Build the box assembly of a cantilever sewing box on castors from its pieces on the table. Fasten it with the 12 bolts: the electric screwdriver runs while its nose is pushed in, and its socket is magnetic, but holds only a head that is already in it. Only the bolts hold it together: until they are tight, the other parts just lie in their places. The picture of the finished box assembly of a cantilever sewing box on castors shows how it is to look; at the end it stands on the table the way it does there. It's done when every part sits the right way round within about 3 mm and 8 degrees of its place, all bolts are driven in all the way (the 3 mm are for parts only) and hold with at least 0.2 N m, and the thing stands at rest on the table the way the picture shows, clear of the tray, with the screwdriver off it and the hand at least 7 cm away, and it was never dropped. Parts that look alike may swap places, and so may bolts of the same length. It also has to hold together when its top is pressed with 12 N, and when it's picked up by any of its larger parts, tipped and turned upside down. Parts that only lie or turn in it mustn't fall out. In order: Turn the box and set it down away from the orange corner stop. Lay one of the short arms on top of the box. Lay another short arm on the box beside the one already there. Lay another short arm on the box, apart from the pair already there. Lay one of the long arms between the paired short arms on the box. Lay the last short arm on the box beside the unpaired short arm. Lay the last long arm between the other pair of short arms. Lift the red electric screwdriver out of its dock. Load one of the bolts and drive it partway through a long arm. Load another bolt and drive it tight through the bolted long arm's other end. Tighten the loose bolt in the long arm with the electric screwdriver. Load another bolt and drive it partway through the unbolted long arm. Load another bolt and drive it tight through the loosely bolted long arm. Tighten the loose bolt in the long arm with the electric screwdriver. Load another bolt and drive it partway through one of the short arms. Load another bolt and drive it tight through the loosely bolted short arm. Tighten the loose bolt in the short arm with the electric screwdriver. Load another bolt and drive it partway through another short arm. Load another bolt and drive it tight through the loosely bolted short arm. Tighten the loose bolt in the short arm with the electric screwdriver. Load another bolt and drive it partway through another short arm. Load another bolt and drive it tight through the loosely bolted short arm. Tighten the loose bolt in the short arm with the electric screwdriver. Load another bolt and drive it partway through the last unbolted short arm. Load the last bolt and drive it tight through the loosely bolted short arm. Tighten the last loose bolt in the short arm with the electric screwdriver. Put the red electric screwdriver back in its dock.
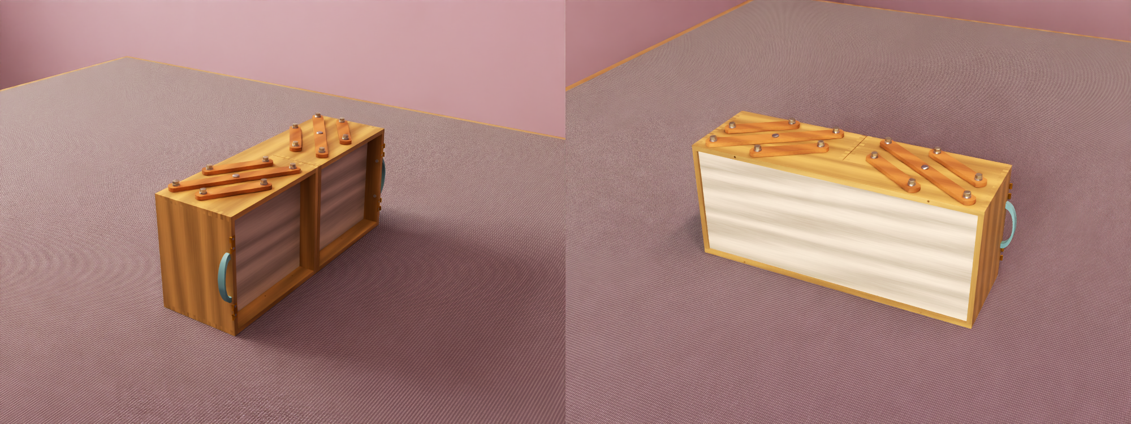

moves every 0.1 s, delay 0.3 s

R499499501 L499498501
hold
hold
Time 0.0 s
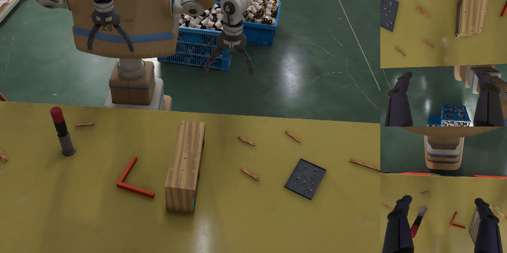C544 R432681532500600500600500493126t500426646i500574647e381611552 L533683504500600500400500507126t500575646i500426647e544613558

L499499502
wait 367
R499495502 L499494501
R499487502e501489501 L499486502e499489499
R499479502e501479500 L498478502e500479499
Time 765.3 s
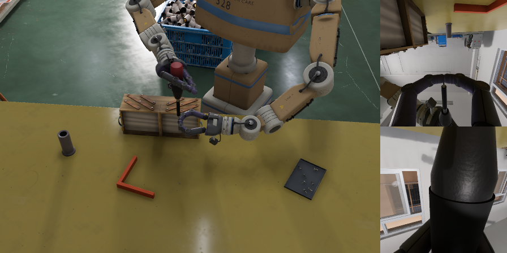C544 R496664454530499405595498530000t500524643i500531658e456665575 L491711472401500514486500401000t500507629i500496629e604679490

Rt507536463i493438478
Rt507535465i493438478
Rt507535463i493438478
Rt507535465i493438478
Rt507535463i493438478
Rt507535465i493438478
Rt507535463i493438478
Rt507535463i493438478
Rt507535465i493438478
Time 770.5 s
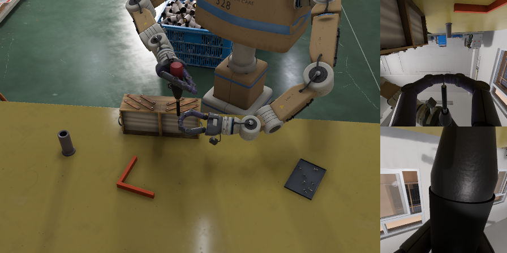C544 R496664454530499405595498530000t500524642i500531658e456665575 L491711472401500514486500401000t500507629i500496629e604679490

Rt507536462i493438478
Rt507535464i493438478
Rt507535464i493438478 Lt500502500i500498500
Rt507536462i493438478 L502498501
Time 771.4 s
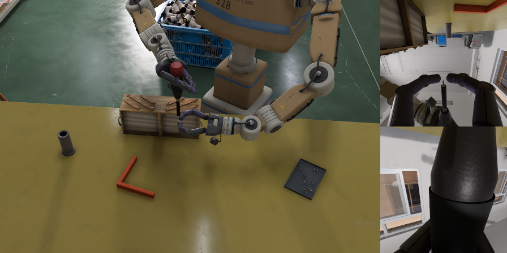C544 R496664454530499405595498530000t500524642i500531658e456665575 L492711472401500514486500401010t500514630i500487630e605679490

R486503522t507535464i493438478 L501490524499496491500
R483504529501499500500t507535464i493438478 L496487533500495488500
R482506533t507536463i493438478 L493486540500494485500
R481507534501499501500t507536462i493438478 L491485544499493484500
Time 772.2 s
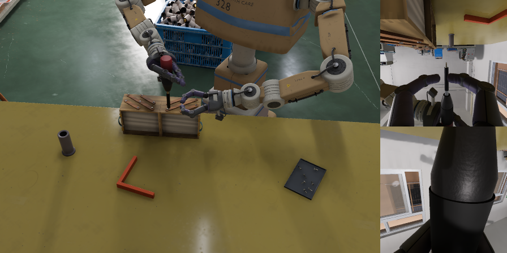C544 R486668469531500405595499531000t500524642i500531658e443668589 L493705489403523503497502400011t500515630i500486630e613667483

R484507528501499501500t508536462i493438478 L494490527499495489500
R487506523t508536462i493438478 L496493518499497492500
R491506516t507535464i493438478 L499496509500498496500
R496506510t507535464i493438478
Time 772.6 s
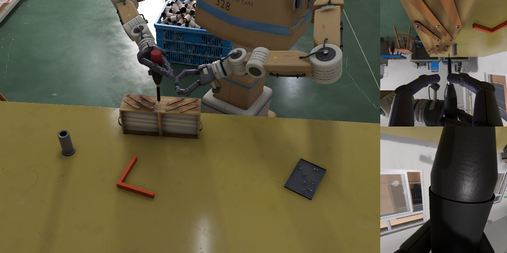C544 R478672482531500405595500531000t500524642i500531658e436669602 L488700505410544494507501400011t500515630i500486630e600657481

R500506505t508536462i493438478
R501504502t508536462i493438478
Rt507535464i493438478
Rt507535464i493438478
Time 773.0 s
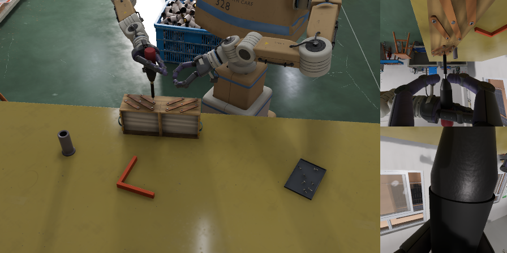C544 R473676489532500405595500532000t500524642i500531658e434670610 L487699510414550491511500401011t500515630i500486630e593653482

Rt508536462i493438478
Rt508536462i493438478
Rt507535464i493438478
Rt507535464i493438478
Rt508536462i493438478
Rt508536462i493438478
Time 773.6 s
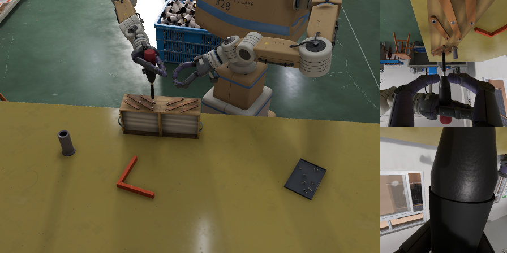C544 R473677490532500405595500532000t500524642i500531658e434671610 L487699510414550491511500401011t500515630i500486630e593653482

Rt507535464i493438478
Rt507535464i493438478
Rt508536462i493438478
Rt508536462i493438478
Rt507535464i493438478
Rt507535464i493438478
Rt508536462i493438478
Rt508536462i493438478
Rt507535464i493438478
Rt507535464i493438478
Rt508536463i493438478
Rt508536462i493438478
Rt508536462i493438478
Rt507535464i493438478
Rt507535464i493438478
Rt508536462i493438478
Rt508536462i493438478
Rt507535464i493438478
Rt507535464i493438478
Rt508536462i493438478
Rt508536462i493438478
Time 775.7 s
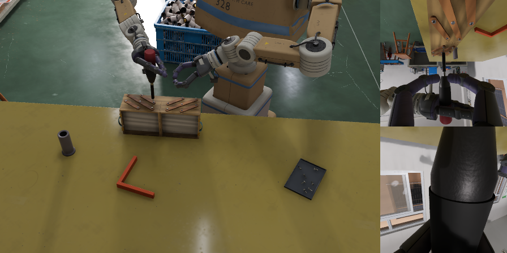C544 R473677490532500405595500532000t500524642i500531658e434671610 L487699510414550491511500401011t500515630i500486630e593653482

Rt508535464i493438478
Rt508535464i493438478
R502499501t508536462i493438478
R503500501t508536462i493438478
R503501501t508535464i493438478
Rt508535464i493438478
R501500500t508536462i493438478
R501501500t508536462i493438478
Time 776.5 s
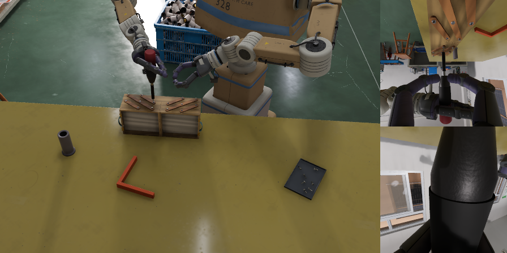C544 R473677490532500405595500532000t500524642i500531658e434671610 L487699510414550491511500401011t500515630i500486630e593653482

Rt508535464i493438478
R501500500t508535464i493438478
Rt508536462i493438478
R502499501t508536462i493438478
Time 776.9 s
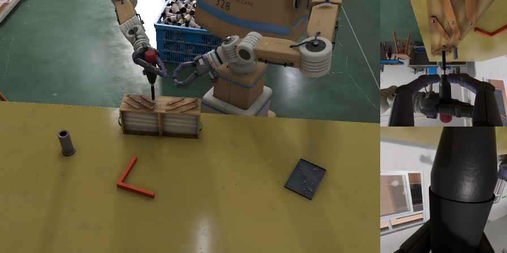C544 R473678489532500405595500532000t500524642i500531658e434672610 L487699510414550491511500401011t500515630i500486630e593653482

Rt508535464i493438478
Rt508535464i493438478
Rt508536462i493438478
Rt508536462i493438478
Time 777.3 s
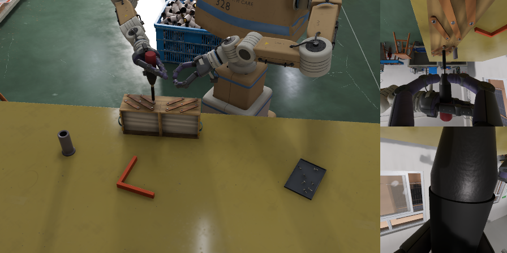C544 R473679489532500405595500532000t500524642i500531658e434672610 L487699510414550491511500401011t500515630i500486630e593653482

Rt508535464i493438478
Rt508535464i493438478
Rt508536463i493438478
Rt508536462i493438478
Rt508536462i493438478
Rt508535464i493438478
Rt508535464i493438478
Rt508536462i493438478
Rt508536462i493438478
Rt508535464i493438478
Rt508535464i493438478
Rt508536462i493438478
Rt508536462i493438478
Rt508535464i493438478
Rt508535464i493438478
Rt508536462i493438478
Rt508536462i493438478
Rt508535464i493438478
R501499500t508535464i493438478
R500499500t508536462i493438478
R500499501t508536462i493438478
Rt508535464i493438478
Rt508535464i493438478
R501499501t508536462i493438478
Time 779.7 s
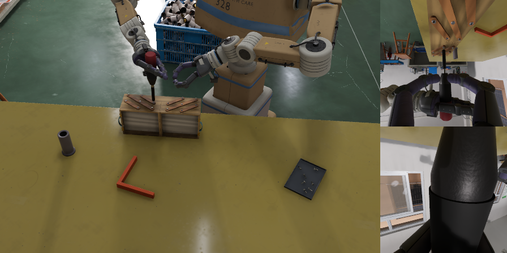C544 R473679489532500405595500532000t500524642i500531658e435672610 L487699510414550491511500401011t500515630i500486630e593653482

R501500501t508536462i493438478
R502500501t508535464i493438478
R502500500t508535464i493438478
Rt508536462i493438478
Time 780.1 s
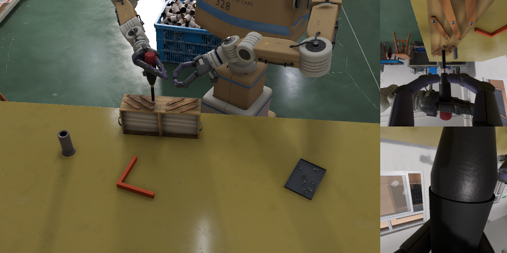C544 R473679490532500405595500532000t500524642i500531658e434672610 L487699510414550491511500401011t500515630i500486630e593653482

Rt508536462i493438478
Rt508535464i493438478
Rt508535464i493438478
Rt508536463i493438478
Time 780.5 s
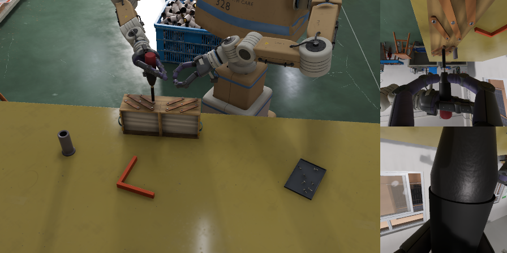C544 R473680489532500405595501532000t500524642i500531658e435673610 L487699510414550491511500401011t500515630i500486630e593653482

Rt508536462i493438478
Rt508536462i493438478
Rt508535464i493438478
Rt508535464i493438478
Rt508536462i493438478
Rt508536462i493438478
Rt508535464i493438478
Rt508535464i493438478
Rt508536462i493438478
Rt508536462i493438478
Rt508535464i493438478
Rt508535464i493438478
Rt508536462i493438478
Rt508536462i493438478
Rt508535464i493438478
Rt508535464i493438478
Rt508536462i493438478
Rt508536462i493438478
Rt508535464i493438478
R501497501t508535464i493438478
Rt508536462i493438478
Rt508536462i493438478
R502497500t508535464i493438478
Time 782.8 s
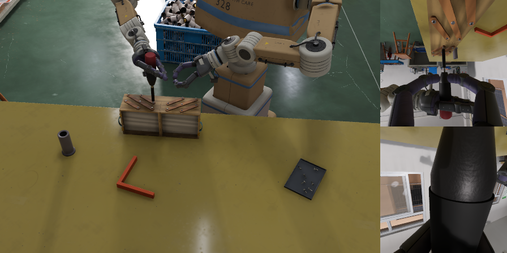C544 R473680489532501405595500532000t500524642i500531658e435672610 L487699510414550491511500401011t500515630i500486630e593653482

Rt508535464i493438478
R502498500t508536463i493438478
Rt508536462i493438478
R501499501t508536462i493438478
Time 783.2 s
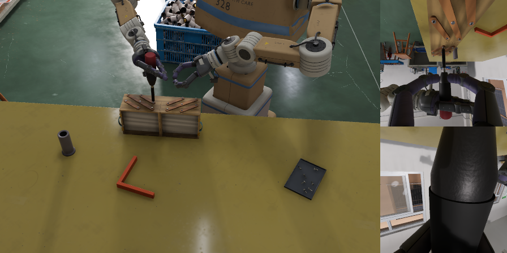C544 R473680489532500405595500532000t500524642i500531658e435672610 L487699510414550491511500401011t500515630i500486630e593653482

Rt508535464i493438478
Rt508535464i493438478
Rt508536462i493438478
Rt508535464i493438478
Rt508535464i493438478
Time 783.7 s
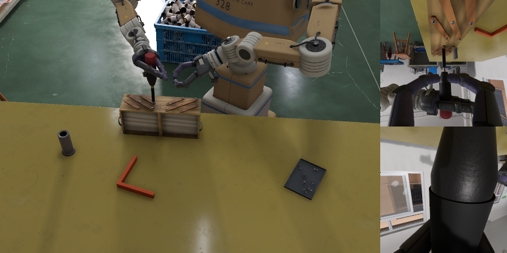C544 R473680489532500405595500532000t500524642i500531658e435673610 L487699510414550491511500401011t500515630i500486630e593653482

Rt508535464i493438478
Rt508536462i493438478
Rt508536462i493438478
Rt508536462i493438478
Rt508535464i493438478
Rt508535464i493438478
Rt508536462i493438478
Rt508536462i493438478
Rt508535464i493438478
Rt508535464i493438478
Rt508536462i493438478
Rt508536462i493438478
Rt508535464i493438478
Rt508535464i493438478
Rt508536463i493438478
Rt508536462i493438478
Rt508536462i493438478
Rt508535464i493438478
Rt508535464i493438478
Rt508536462i493438478
Rt508535464i493438478
Rt508535464i493438478
Rt508535464i493438478
Rt508536462i493438478
Rt508536462i493438478
Rt508536462i493438478
Rt508535464i493438478
Rt508535464i493438478
Rt508536463i493438478
Rt508536462i493438478
Rt508536462i493438478
Rt508535464i493438478
Rt508535464i493438478
Rt508536462i493438478
Rt508535464i493438478
Rt508535464i493438478
Rt508535464i493438478
Rt508536462i493438478
Rt508536462i493438478
Rt508536462i493438478
Rt508535464i493438478
Rt508535464i493438478
Rt508536462i493438478
Rt508536462i493438478
Rt508535464i493438478
Rt508535464i493438478
Rt508536462i493438478
Rt508536462i493438478
Rt508535464i493438478
Rt508535464i493438478
Rt508536463i493438478
Rt508536462i493438478
Rt508536462i493438478
Rt508535464i493438478
Rt508535464i493438478
Rt508536462i493438478
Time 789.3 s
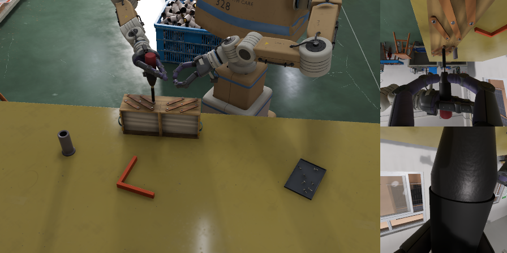C544 R473680489532500405595500532000t500524642i500531658e435673610 L487699510414550491511500401011t500515630i500486630e593653482

R501499500t508535464i493438478
R501501501499499500500t508535464i493438478
R501503501t508535464i493438478
R501504501499500500500t508536462i493438478
R501504501t508536462i493438478
Rt508536462i493438478
Rt508535464i493438478
Rt508535464i493438478
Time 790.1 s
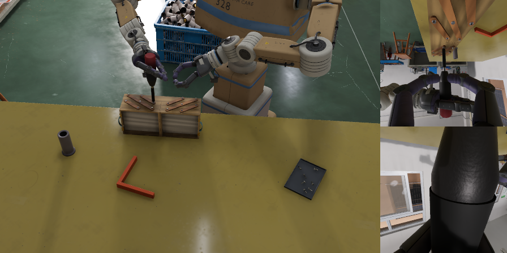C544 R473681489533499405595501533000t500524642i500531658e435673610 L487699510414550491511500401011t500515630i500486630e593653482

Rt508535462i493438478
Rt508536462i493438478
Rt508535464i493438478
Rt508535464i493438478
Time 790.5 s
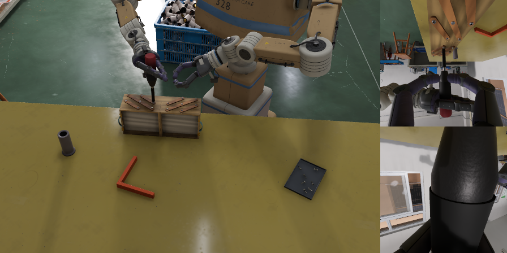C544 R473681489533500405595501533000t500524642i500531658e435673610 L487699510414550491511500401011t500515630i500486630e593653482

Rt508535463i493438478
Rt508534465i493438478
Rt508535463i493438478
R501502500t508534465i493438478
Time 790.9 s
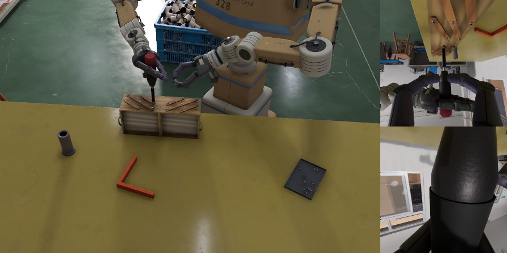C544 R473681489533500405595501533000t500524642i500531658e435673610 L487699510414550491511500401011t500515630i500486630e593653482

Rt508535465i493438478
Rt508535463i493438478
R501501501t508535463i493438478
R501500501500500500500t508535465i493438478
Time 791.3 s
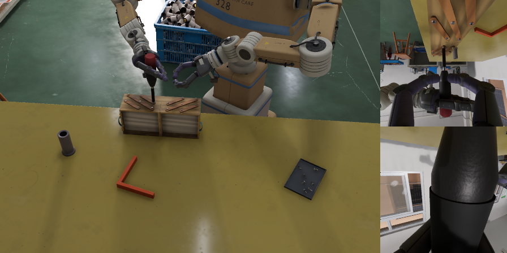C544 R473681489533500405595501533000t500524642i500531658e435673610 L487699510414550491511500401011t500515630i500486630e593653482

Rt508534465i493438478
R502499500500500500500t508535463i493438478
R502498500t508534465i493438478
Rt508534465i493438478
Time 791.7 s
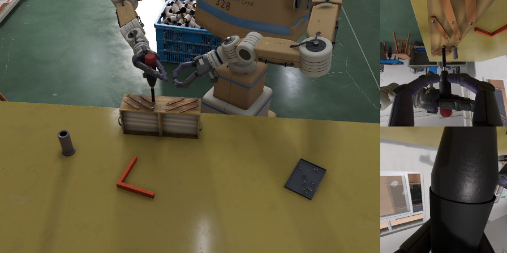C544 R473681489533500405595500533000t500524642i500531658e435673610 L487699510414550491511500401011t500515630i500486630e593653482

Rt508535463i493438478
Rt508534465i493438478
Rt508534465i493438478
Rt508535463i493438478
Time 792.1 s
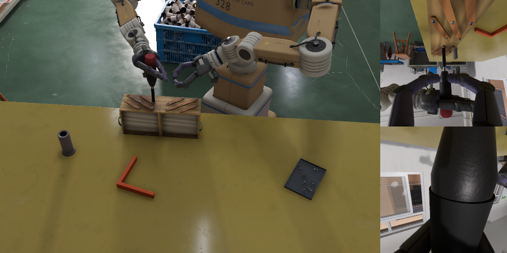C544 R473681489533501405595500533000t500524642i500531658e435673610 L487699510414550491511500401011t500515630i500486630e593653482

Rt508534465i493438478
Rt508534465i493438478
Rt508535463i493438478
Rt508534465i493438478
Rt508534465i493438478
Rt508535464i493438478
Rt508534465i493438478
Rt508534465i493438478
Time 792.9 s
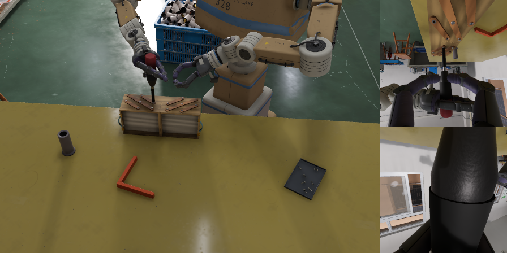C544 R473681489533500405595500533000t500524642i500531658e435673610 L487699510414550491511500401011t500515630i500486630e593653482

Rt508535464i493438478
Rt508535464i493438478
Rt508534466i493438478
Rt508535464i493438478
Rt508534466i493438478
Rt508535464i493438478
Rt508534466i493438478
Rt508535464i493438478
Rt508534466i493438478
Rt508535464i493438478
Rt508534466i493438478
Rt508535464i493438478
Rt508534466i493438478
Rt508535464i493438478
Rt508534466i493438478
Rt508535464i493438478
Rt508534466i493438478
Rt508535464i493438478
Rt508534466i493438478
